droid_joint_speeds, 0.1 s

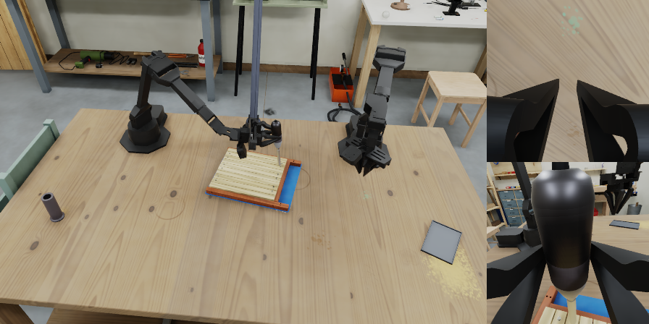R joints 63 22 103 128 41 41, 228 102 188, -8 99 -11, 100 8 0, 36. L joints 15 -8 113 0 74 148, 359 392 152, 2 0 -100, 72 69 1, 17. Camera 1300 84 1005, -74 -7 -66, -10 100 0

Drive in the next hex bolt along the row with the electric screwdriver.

[0.00, 0.00, 0.00, 0.01, 0.02, -0.01, 0.52, 0.00, 0.00, 0.00, 0.00, 0.00, 0.00, 0.75]
